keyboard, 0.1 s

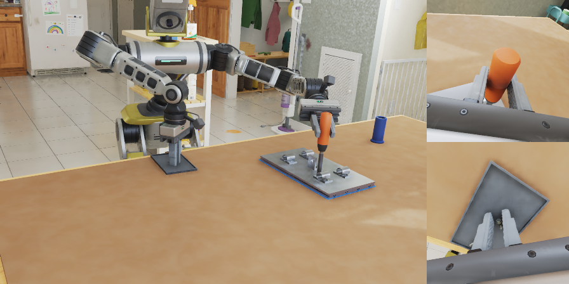R -93 510 1247, 0 100 0, -34 0 -94, 15. L 321 373 1159, 1 38 -93, -100 0 -1, 30. Base. Camera 1285, 2 34 94, 100 -4 0

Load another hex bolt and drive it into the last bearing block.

R> z8 L> x10
